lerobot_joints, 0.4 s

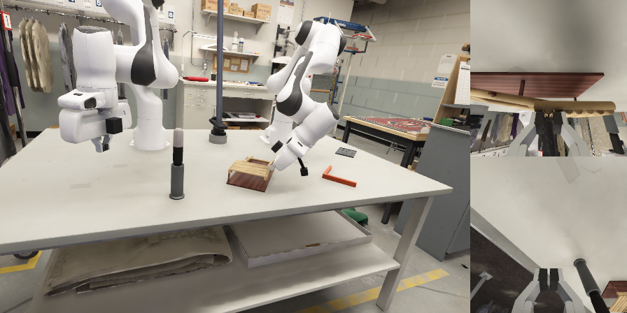R joints -30 12 14 129 -4 39 -66, 577 -506 171, 0 1 -100, -80 60 1, 3. L joints 1 36 26 116 29 44 -127, 534 47 72, -36 -46 -81, 79 -61 -1, 10. Camera 1292 -425 406, -87 36 -33, 35 93 10
{"right_j1.pos": -29.9, "right_j2.pos": 12.4, "right_j3.pos": 14.0, "right_j4.pos": 129.1, "right_j5.pos": -4.4, "right_j6.pos": 39.2, "right_j7.pos": -66.1, "right_grip.pos": 3, "left_j1.pos": 0.8, "left_j2.pos": 35.5, "left_j3.pos": 25.9, "left_j4.pos": 116.2, "left_j5.pos": 28.6, "left_j6.pos": 44.0, "left_j7.pos": -126.6, "left_grip.pos": 13}

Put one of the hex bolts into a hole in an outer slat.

{"right_j1.pos": -29.8, "right_j2.pos": 12.4, "right_j3.pos": 13.9, "right_j4.pos": 129.1, "right_j5.pos": -4.7, "right_j6.pos": 39.2, "right_j7.pos": -65.8, "right_grip.pos": 8, "left_j1.pos": 0.7, "left_j2.pos": 35.6, "left_j3.pos": 25.9, "left_j4.pos": 116.2, "left_j5.pos": 28.6, "left_j6.pos": 44.0, "left_j7.pos": -126.7, "left_grip.pos": 16}
